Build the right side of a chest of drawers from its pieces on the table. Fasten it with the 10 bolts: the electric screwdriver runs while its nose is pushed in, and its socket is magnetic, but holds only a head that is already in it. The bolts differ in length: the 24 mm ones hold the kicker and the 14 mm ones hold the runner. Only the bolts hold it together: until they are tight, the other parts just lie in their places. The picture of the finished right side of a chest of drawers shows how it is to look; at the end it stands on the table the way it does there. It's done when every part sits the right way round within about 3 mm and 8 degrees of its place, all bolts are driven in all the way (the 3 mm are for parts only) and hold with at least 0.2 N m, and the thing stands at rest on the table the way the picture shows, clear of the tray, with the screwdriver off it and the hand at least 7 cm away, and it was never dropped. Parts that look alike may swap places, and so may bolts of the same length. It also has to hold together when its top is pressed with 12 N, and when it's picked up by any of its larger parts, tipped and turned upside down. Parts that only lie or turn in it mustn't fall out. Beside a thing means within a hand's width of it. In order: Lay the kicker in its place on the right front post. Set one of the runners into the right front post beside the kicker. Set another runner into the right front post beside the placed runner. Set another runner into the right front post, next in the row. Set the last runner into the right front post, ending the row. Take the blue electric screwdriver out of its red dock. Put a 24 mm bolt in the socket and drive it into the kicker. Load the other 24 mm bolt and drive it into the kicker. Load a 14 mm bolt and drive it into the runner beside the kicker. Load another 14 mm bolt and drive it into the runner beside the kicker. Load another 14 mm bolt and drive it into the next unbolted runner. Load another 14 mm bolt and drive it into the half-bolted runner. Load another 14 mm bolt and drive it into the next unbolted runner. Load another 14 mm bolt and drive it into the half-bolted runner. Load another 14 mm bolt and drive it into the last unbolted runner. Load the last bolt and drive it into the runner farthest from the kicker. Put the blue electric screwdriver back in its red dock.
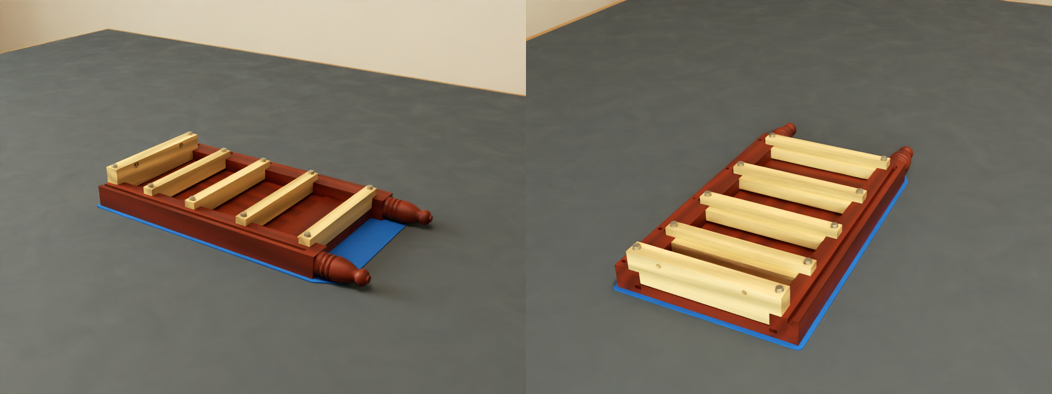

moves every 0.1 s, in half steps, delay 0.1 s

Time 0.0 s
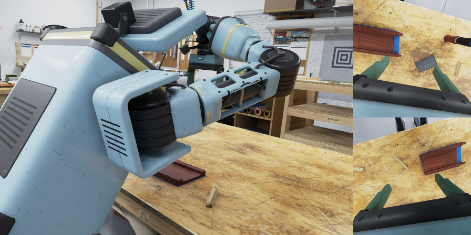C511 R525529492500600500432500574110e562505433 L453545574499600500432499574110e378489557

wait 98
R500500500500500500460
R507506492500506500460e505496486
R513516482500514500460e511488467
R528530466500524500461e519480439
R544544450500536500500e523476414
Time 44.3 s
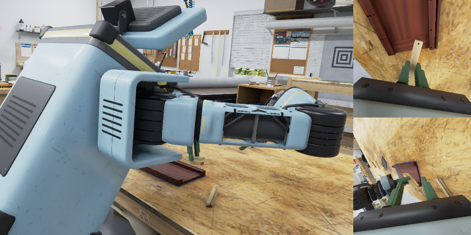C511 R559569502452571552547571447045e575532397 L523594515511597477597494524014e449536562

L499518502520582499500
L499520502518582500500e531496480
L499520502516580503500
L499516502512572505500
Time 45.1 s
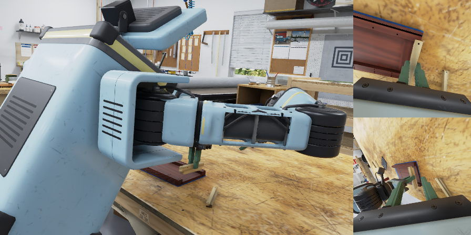C511 R559569502452571552547571447045e575532397 L523601516494600495572501431014e459536555

hold
hold
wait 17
L500504500
L500508500
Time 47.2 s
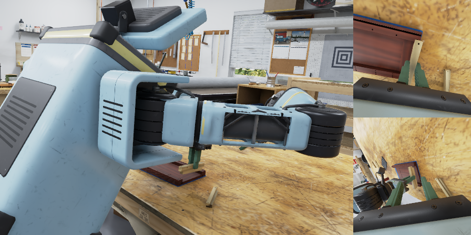C511 R559569502452571552547571447045e575532397 L523601516494600495572501431014e459536555

L502510501498498499500
L502510501e499498502
L502508501
L502506501
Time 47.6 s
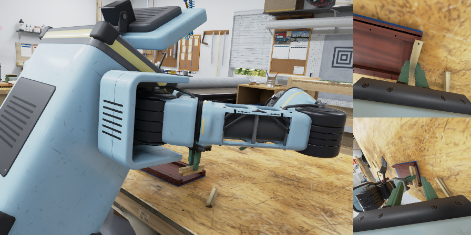C511 R559569502452571552547571447045e575532397 L523603516494600494573500431014e459536555

L502504501
L502502501
L502502501501500498500
hold
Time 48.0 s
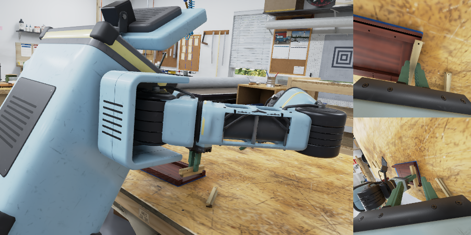C511 R559569502452571552547571447045e575532397 L523604516494600494573500431014e459536555

L502502501504500498500
L502504501507500495500
L500504503507500492500
L500504503505500494500
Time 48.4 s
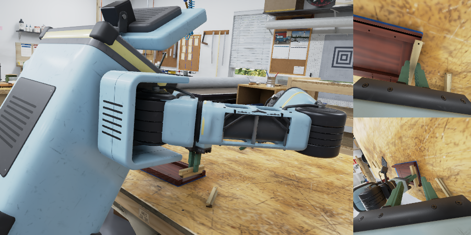C511 R559569501452571552547571447045e575532397 L523604516497600497573500431014e458536555

L500504503505500497500
L500506503505500497500
L500508503
L499508502
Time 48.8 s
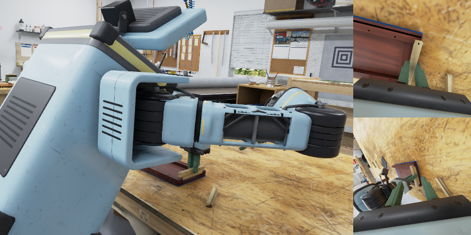C511 R559569501452571552547571447045e575532397 L523605516500600501573501431014e458536555

L499510502
L499510502
L499510502499498502500
L500512503
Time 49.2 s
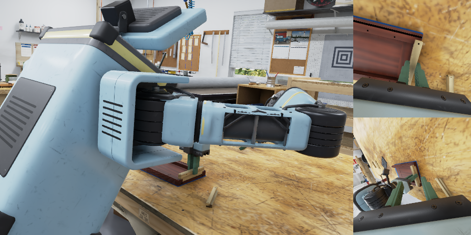C511 R559569501452571552548571447045e575532397 L523606516501600501573500431014e458537555

L499512502500500500500
L499512502500502500500
L499508502
L499504502
hold
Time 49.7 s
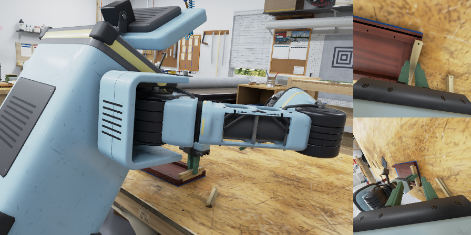C511 R559569501452571552547571447045e575532397 L523606516501600501572500431014e458537555

hold
L500504500
hold
hold
L500504500500498500500
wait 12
L499506502
L499512502
L499516502
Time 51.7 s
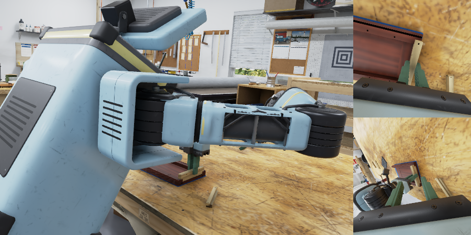C511 R559569501452571552547571447045e575532397 L523606516501600501573500431014e458537555

hold
L500500500
hold
hold
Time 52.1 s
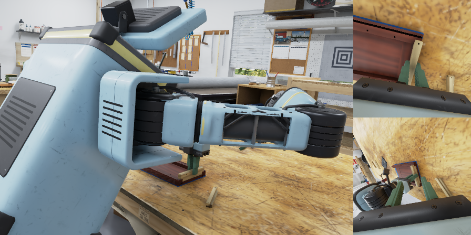C511 R559569502452571552547571447045e575532397 L523607516501600501573500431014e458537555

hold
hold
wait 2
L500500500500500500515
L500500500500500500510
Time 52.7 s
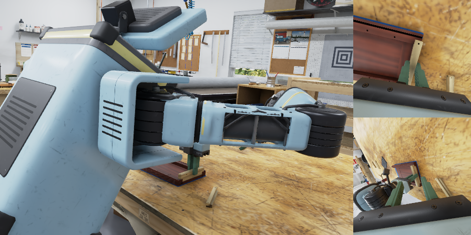C511 R559569502452571552547571447045e575532397 L523607516501600501573500431023e458537555

hold
hold
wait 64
R498500499500500500505
R495508493498496493500 L500496500
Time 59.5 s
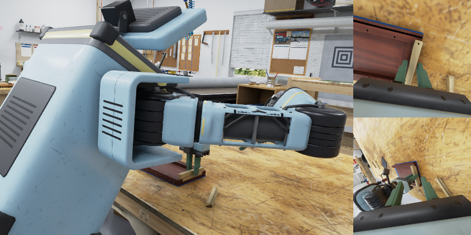C511 R559569501452571552547571447045e575532397 L523607516500600501573500431024e458537555

R488520487493492483500 L500490500
R479536476487484472497 L500482500
R471548466481478462500 L500476500
R465556461477474456500 L499470502
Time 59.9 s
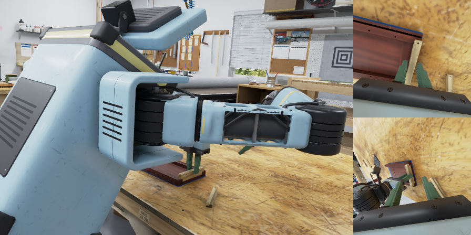C511 R555575497460581542563558448046e575529398 L523604516501600501573500431024e458535556

R465556458476470455500 L497464503
R466556457472468456500 L493464508
R466552457469468459500 L488466514
R469550459472472465500e493480550 L480470523
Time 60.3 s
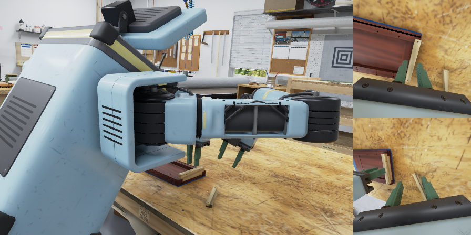C511 R547588488483597517588523457047e574525406 L522596517501600501573500431024e456531557

R471548464476476473500 L473474527e470480519
R471548469485484484500 L472478526
R473546476492494493500 L479482524
R480540480 L484492518
